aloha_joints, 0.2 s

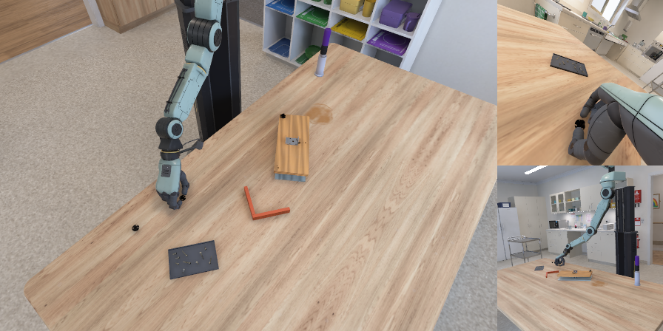R joints 51 23 43 23 -31 -22, 508 -423 -3, 10 12 -99, 73 -68 -1, 13, tips 23 34 128, 23 79 130, 8 52 89, -13 48 79. Torso joints 804. Base. Camera 1158 -508 945, -55 30 -78, 48 88 0
[0.898, 0.394, 0.743, 0.402, -0.541, -0.381, 0.11, 0.023, 0.034, 0.128, 0.023, 0.079, 0.130, 0.008, 0.052, 0.089, -0.013, 0.048, 0.079, 0.804, 0.000, 0.000, 0.000]

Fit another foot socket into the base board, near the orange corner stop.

[0.896, 0.396, 0.733, 0.403, -0.537, -0.382, 0.06, 0.022, 0.038, 0.129, 0.023, 0.075, 0.131, 0.008, 0.052, 0.089, -0.013, 0.048, 0.079, 0.804, 0.000, 0.000, 0.000]
